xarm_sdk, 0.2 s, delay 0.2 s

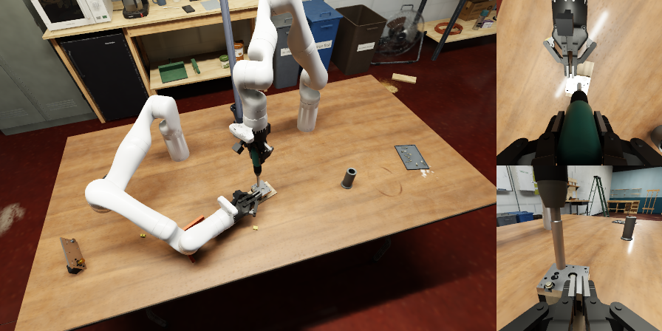R 444 -52 63, -47 86 -18, 88 48 0, 6. L 403 -31 249, 1 0 -100, -86 -50 -1, 36. Camera 1001 -186 923, -64 13 -76, 26 96 -5
right.set_servo_cartesian([443.7, -52.3, 63.0, 179.8, -79.6, 118.9])
right.set_gripper_position(64)
left.set_servo_cartesian([402.6, -30.5, 249.1, -179.6, -0.1, -59.7])
left.set_gripper_position(358)

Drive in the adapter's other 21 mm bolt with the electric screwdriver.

right.set_servo_cartesian([442.8, -52.1, 58.1, 180.1, -79.0, 118.6])
right.set_gripper_position(82)
left.set_servo_cartesian([394.7, -45.8, 250.2, -179.9, -0.9, -59.7])
left.set_gripper_position(2)
